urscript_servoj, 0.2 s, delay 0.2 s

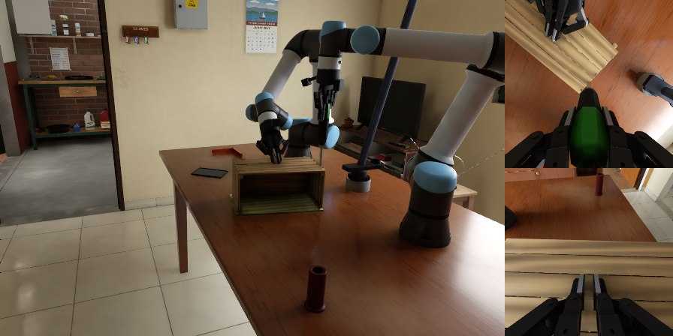R joints 21 7 134 172 49 133, 404 24 182, 13 76 -64, 98 -17 0, 10. L joints 37 -20 106 88 90 -23, 262 98 351, 2 -2 -100, -86 -50 -1, 33. Camera 963 1176 561, -36 -88 -31, -93 37 2
servoj([0.3604, 0.1175, 2.3376, 3.0092, 0.8479, 2.3163]) # right
rq_move(225) # right
servoj([0.6459, -0.3427, 1.8523, 1.5412, 1.5645, -0.3958]) # left
rq_move(156) # left

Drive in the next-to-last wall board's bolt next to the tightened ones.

servoj([0.3627, 0.1224, 2.3375, 3.0100, 0.8538, 2.3178]) # right
servoj([0.6358, -0.3515, 1.8684, 1.5524, 1.5620, -0.4065]) # left
rq_move(181) # left
